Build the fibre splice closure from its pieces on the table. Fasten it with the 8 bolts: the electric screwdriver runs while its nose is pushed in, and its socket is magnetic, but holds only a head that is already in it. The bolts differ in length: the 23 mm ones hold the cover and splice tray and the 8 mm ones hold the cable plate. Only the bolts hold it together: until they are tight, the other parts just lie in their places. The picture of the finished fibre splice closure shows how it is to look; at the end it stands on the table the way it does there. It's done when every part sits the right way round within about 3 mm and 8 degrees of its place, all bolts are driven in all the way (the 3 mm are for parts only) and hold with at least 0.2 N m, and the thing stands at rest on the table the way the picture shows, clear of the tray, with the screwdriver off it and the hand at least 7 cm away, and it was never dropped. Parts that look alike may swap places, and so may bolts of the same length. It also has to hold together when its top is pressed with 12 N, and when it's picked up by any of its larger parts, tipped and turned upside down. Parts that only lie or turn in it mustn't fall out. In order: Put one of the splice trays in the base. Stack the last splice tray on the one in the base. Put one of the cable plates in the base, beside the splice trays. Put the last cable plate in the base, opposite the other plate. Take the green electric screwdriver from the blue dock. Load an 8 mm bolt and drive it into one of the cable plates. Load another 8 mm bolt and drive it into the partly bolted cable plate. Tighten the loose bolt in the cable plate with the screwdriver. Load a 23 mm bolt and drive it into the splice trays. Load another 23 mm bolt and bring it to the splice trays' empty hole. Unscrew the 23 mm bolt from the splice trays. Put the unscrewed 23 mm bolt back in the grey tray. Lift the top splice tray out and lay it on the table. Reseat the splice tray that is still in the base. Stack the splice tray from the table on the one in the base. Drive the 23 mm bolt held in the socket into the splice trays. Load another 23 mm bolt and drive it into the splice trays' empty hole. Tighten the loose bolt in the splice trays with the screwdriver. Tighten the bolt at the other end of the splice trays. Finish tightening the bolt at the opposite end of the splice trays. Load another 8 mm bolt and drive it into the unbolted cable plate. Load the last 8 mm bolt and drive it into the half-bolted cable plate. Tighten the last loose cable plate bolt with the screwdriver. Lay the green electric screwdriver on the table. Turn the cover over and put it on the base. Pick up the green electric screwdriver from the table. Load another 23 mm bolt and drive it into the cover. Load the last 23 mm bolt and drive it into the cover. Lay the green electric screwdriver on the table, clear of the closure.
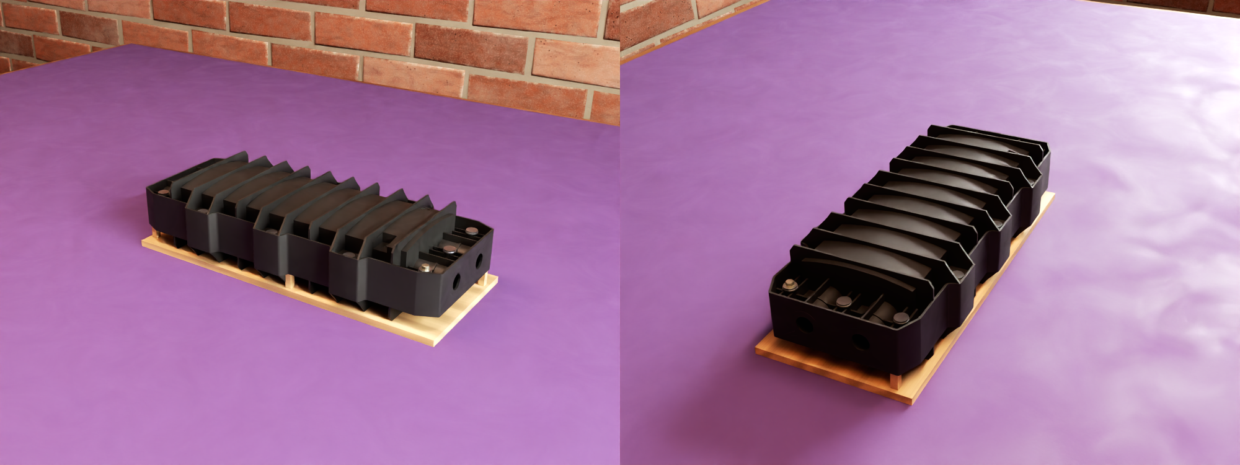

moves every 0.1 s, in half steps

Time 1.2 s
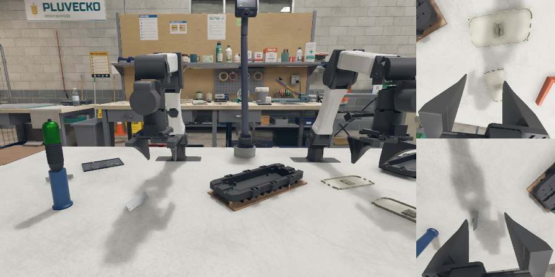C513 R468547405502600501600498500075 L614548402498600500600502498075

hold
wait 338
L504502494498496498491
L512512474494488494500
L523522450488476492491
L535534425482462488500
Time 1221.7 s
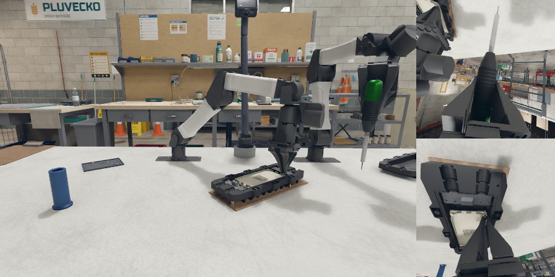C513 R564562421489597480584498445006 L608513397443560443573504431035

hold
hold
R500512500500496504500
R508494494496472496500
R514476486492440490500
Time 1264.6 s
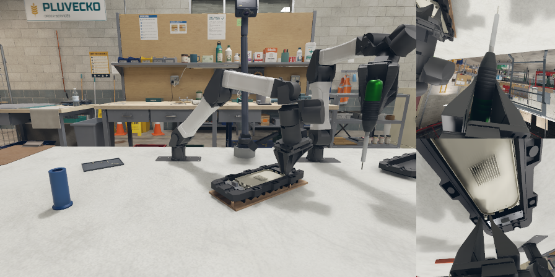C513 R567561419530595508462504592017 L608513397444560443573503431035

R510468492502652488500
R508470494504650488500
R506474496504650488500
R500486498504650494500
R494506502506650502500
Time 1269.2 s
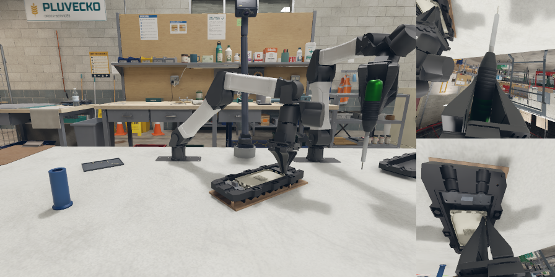C513 R564561421489597479583497445006 L608513397444560443573503431035

hold
hold
hold
R502504498498488502500
R510488490494460494500
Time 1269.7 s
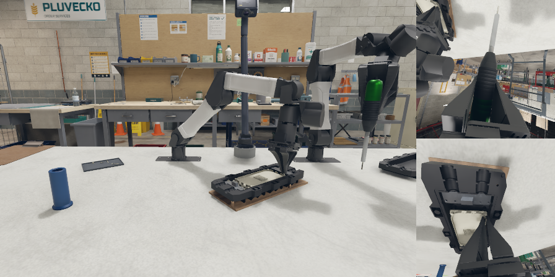C513 R564561421490597479584497445006 L608513397444560443573503431035

R516476484490424488500
R516474480486388488500
R518474480484364490500
R520474482482352490500
R518474484482346492500
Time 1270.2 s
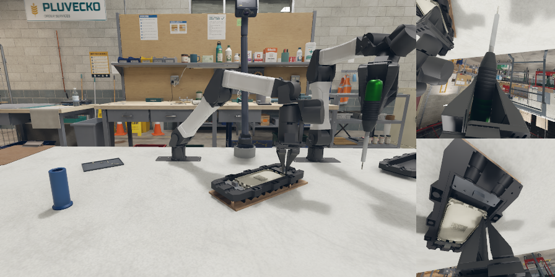C513 R564561419502597474600496493006 L608513397444560443573503431035

R518474486482346490500
R516476488482346492500
R514476490482346492500
R512488494486346492500
R506514498492346496500
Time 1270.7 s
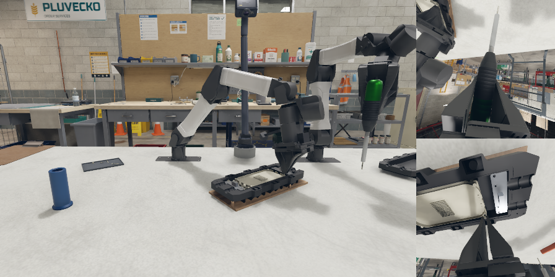C513 R565561419522595480573498568006 L608513397444560443573503431035

R502526502496346500500
R500520506496346500500
R496516510498348502500
R494514512498348502500
R492514514500350502500
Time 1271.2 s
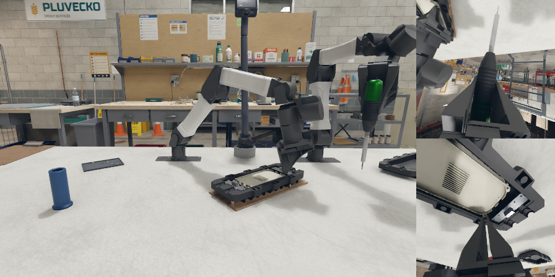C513 R566561419532595498499502600006 L608513397444560443573503431035

R490514516500350502500
R490514518500356502500
R494514520500364502500
R498514518502386502500
R502514512502418502500
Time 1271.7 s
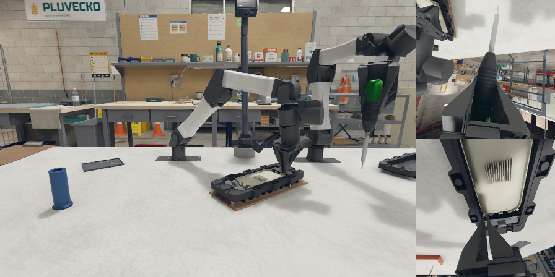C513 R567561420526595517431506572006 L608513397444560443573503431035

R502512508
R502512506
R502512504
hold
R502512504504494500500
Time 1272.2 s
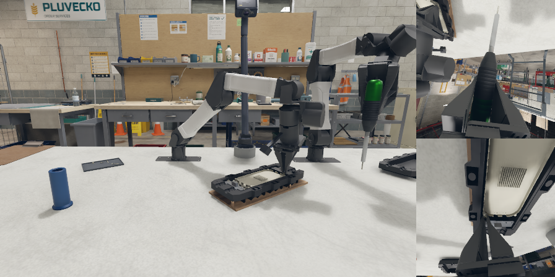C513 R567561421521595521418506556006 L608513397444560443573503431035

hold
hold
hold
hold
hold
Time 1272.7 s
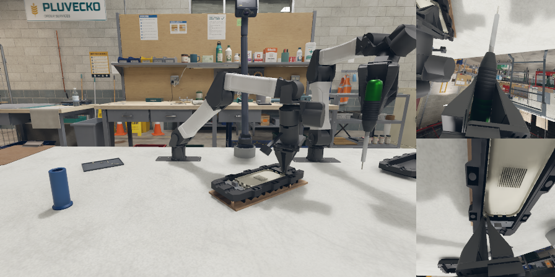C513 R567561421522595521417506556006 L608513397444560443573503431035

hold
hold
hold
hold
hold
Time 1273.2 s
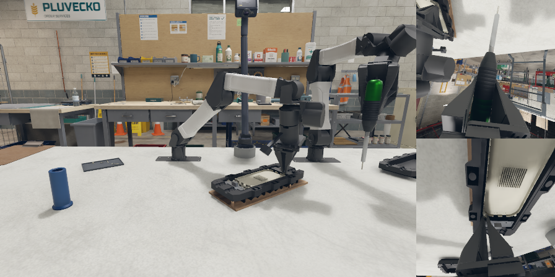C513 R567561421522595521417506556006 L608513397444560443573503431035

hold
hold
hold
hold
hold
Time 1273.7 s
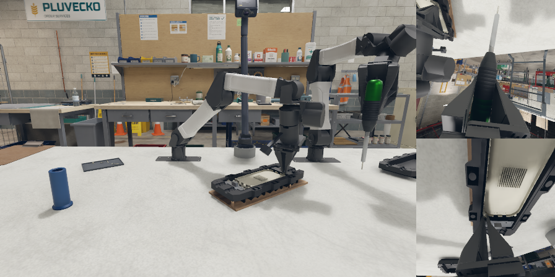C513 R567561421522595521417506556006 L608513397444560443573503431035

hold
hold
R502512504506498500515
R502512504506498500511
hold
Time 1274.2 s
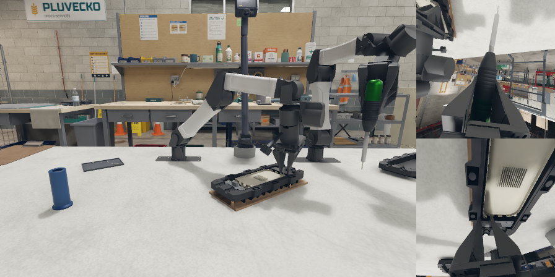C513 R567561421522595521417506556020 L608513397444560443573503431035

R502512504
hold
hold
hold
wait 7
R504506500502508500500
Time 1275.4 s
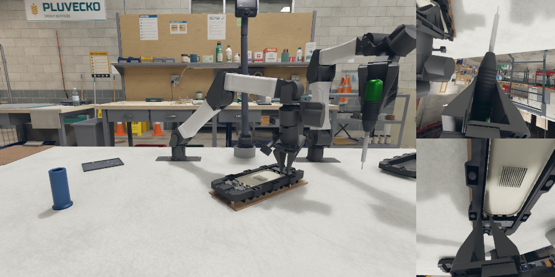C513 R567561421522595521417506556017 L608513397444560443573503431035

R510486492496536496500
R512472486494572492500
R514468482496606490500
R512464480498632488500
R512464482500646488500
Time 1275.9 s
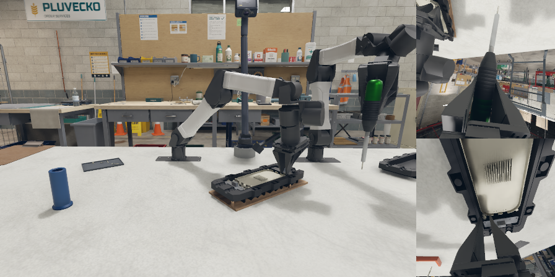C513 R567561420527595514440505580017 L608513397444560443573503431035

R512466484502652488500
R510468488504654488500
R508472490504654488500
R506474494504654488500
R502482498504654492500
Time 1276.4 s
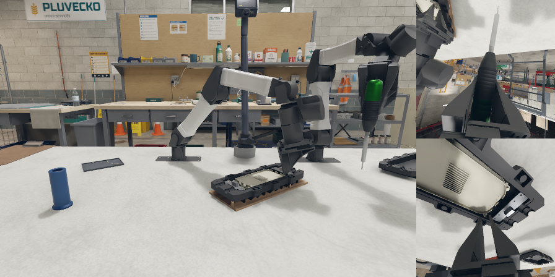C513 R566560419530595494517501599017 L608513397444560443573503431035

R494498502506652500500
R490508506506652504500
R488510506506652506500
R486510508506652506500
R484510512506652508500
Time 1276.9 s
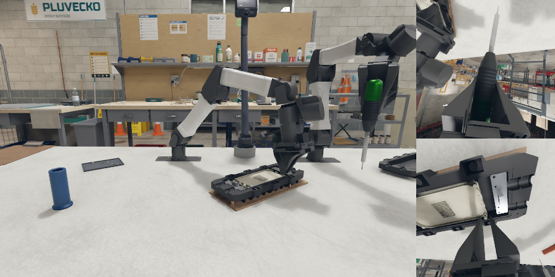C513 R565561420517596478584497555017 L608513397444560443573503431035

R486510510504652508500
R488512510504652508500
R488516510504648508500
R488518508504638508500
R492518506504618508500
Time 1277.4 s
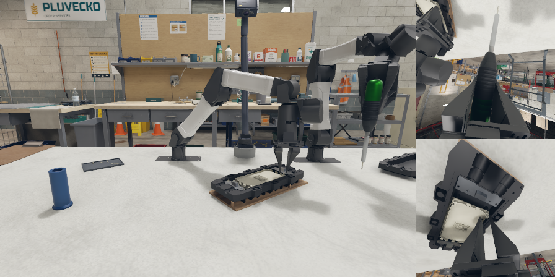C513 R564561421498597476597497478017 L608513397444560443573503431035

R498518502502584508500
R502516500502552506500
hold
hold
hold
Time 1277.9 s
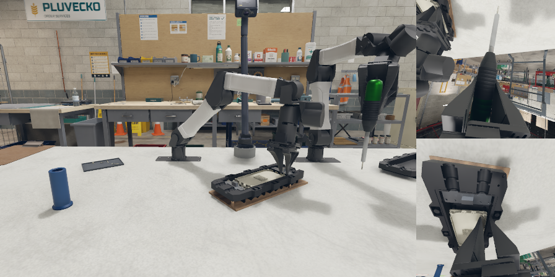C513 R564561421490597479584498447017 L608513397444560443573503431035

hold
R500514504500504506500
hold
hold
hold
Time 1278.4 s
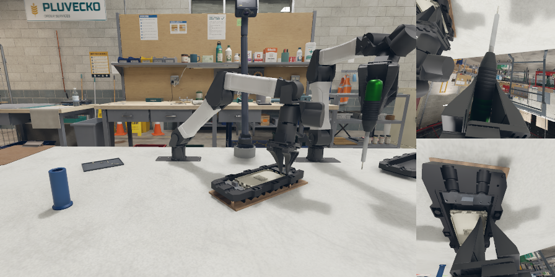C513 R564561421490597480584497445017 L608513397444560443573503431035

R498514502
hold
hold
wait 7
R498514502500502506483
hold
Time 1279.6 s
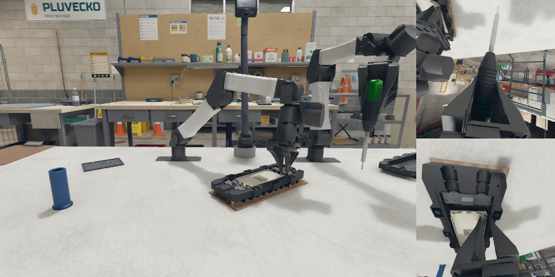C513 R564561421489597480584498445007 L608513397444560443573503431035

hold
hold
hold
hold
hold
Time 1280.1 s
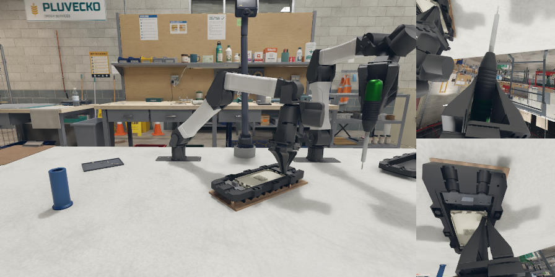C513 R564561421490597480584497445006 L608513397444560443573503431035

hold
hold
hold
hold
hold
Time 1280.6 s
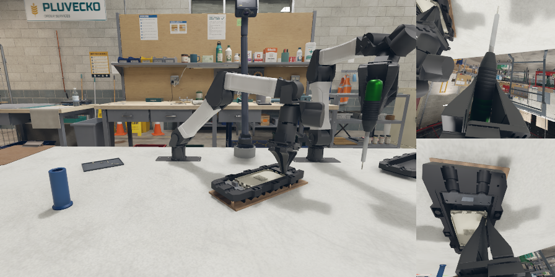C513 R564561421490597480584497445006 L608513397444560443573503431035

hold
hold
hold
R500508500500494504500
R508492492496470496500
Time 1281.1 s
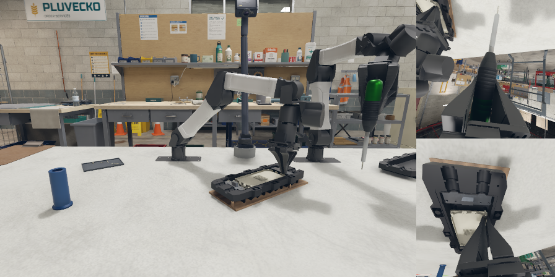C513 R564561421490597479584497445006 L608513397444560443573503431035

R516478484492436490500
R518474480486398488500
R520474478484370488500
R520474480482354488500
R520474482482348490500
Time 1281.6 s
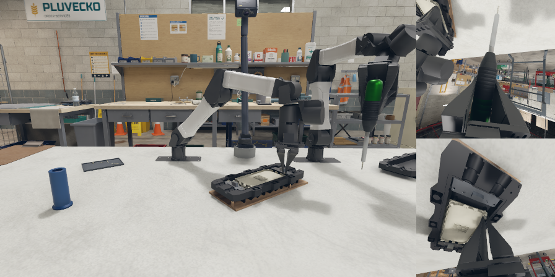C513 R564561419501597475599496488006 L608513397444560443573503431035

R520476484480346490500
R520476486480346490500
R518476488482346490500
R516476490482346492500
R514478494482346492500
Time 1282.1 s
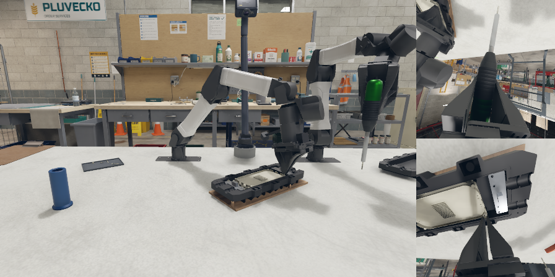C513 R565561419521595479576498565006 L608513397444560443573503431035

R512482496486346492500
R506500502492346496500
R500514508498348500500
R498518510500348502500
R496518514500348502500
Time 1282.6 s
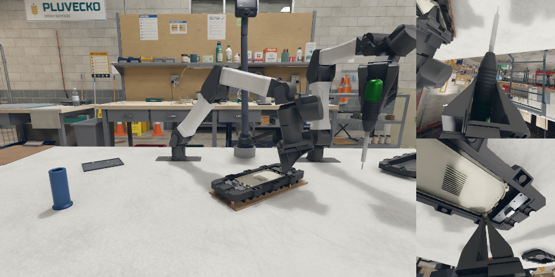C513 R566561419532595496505502600006 L608513397444560443573503431035

R494516516500350502500
R492516516500354502500
R492514516502362502500
R494514514502378502500
R498514508504410502500
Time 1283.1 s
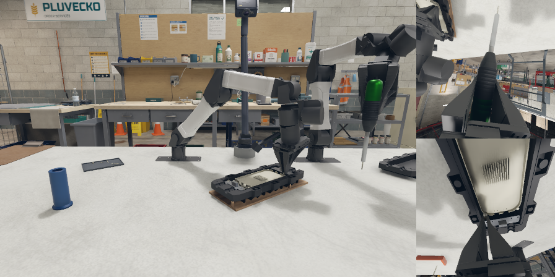C513 R566561420526595515433506574006 L608513397444560443573503431035

R500514504504442500500
R500514502
hold
hold
hold
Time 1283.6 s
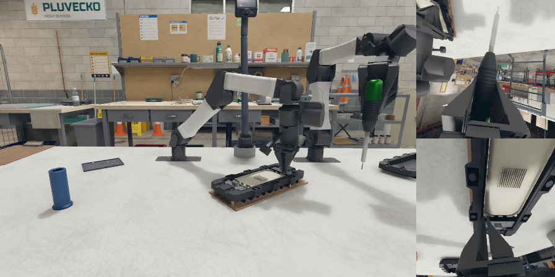C513 R566561420522595520418507557006 L608513397444560443573503431035

hold
hold
hold
hold
hold
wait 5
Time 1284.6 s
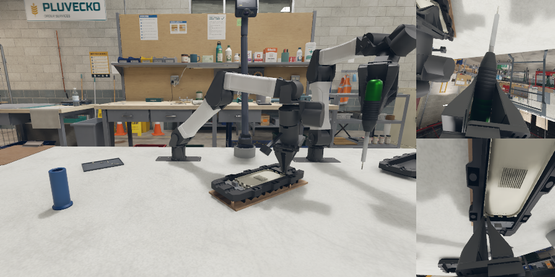C513 R566561420522595520417507556006 L608513397444560443573503431035

hold
hold
hold
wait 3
R500512500506498502515
R500512500506498502511
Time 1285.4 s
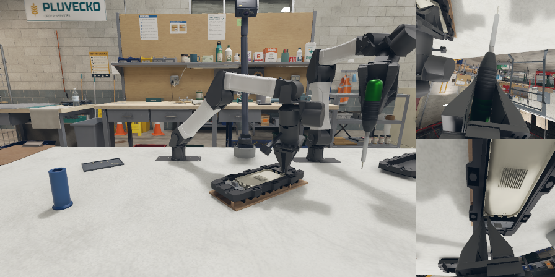C513 R566561420522595521417507556017 L608513397444560443573503431035

hold
hold
hold
hold
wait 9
R504500494502520498500
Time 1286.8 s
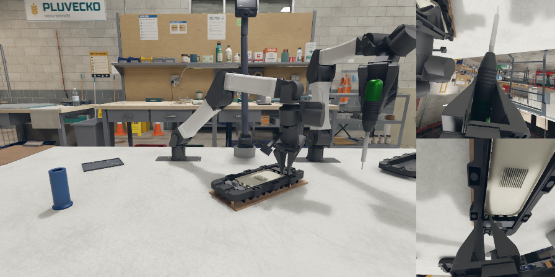C513 R567561420522595521417507556017 L608513397444560443573503431035

R508480486496552494500
R512472482496588492500
R516470484498618490500
R514464484500638488500
R514466484502648486500
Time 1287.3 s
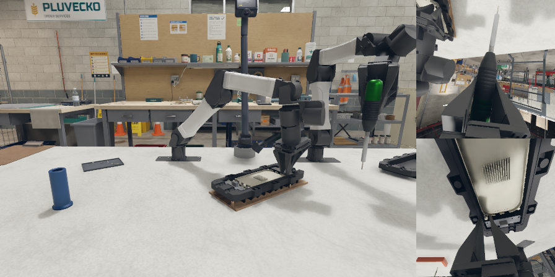C513 R567561419528595512445505584017 L608513397444560443573503431035

R512466488504652486500
R508468488504654486500
R506470492504654488500
R502474494504654488500
R498488498504654494500
